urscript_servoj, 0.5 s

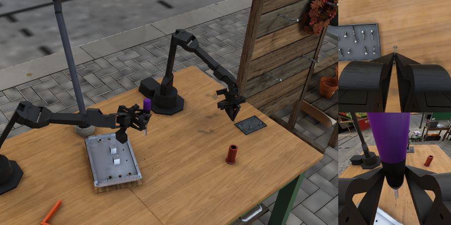R joints 51 30 60 64 49 108, 352 112 1044, -12 93 -34, 99 13 0, 31. L joints -25 5 116 10 46 137, 421 613 830, 26 -2 -97, -20 -98 -3, 2. Camera 1455 -764 2194, -58 52 -63, 63 77 7
servoj([0.8929, 0.5321, 1.0480, 1.1145, 0.8555, 1.8767]) # right
rq_move(135) # right
servoj([-0.4444, 0.0850, 2.0291, 0.1806, 0.8072, 2.3846]) # left
rq_move(248) # left

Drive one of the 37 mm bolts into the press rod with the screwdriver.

servoj([0.8972, 0.5470, 1.0224, 1.1007, 0.8555, 1.8918]) # right
rq_move(174) # right
servoj([-0.2905, -0.1342, 2.3187, 0.5075, 0.5928, 2.0483]) # left
rq_move(255) # left
